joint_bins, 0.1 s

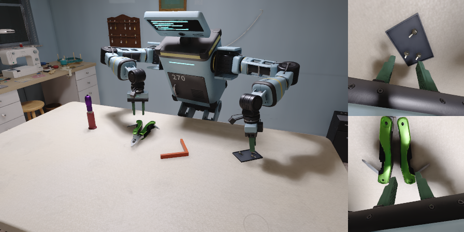R joints 127 29 -105 108 -88 78 -138, 467 -103 105, 1 -2 -100, 59 -81 2, 38. L joints 123 81 -108 105 -102 82 -56, 425 517 63, -3 17 -98, -99 -15 1, 45. Torso joints 378. Base. Camera 1366 670 601, -78 -47 -40, -52 86 0

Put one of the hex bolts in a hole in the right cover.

128 128 128 128 128 128 128 89 124 127 127 126 127 124 130 74 128 128 128 128
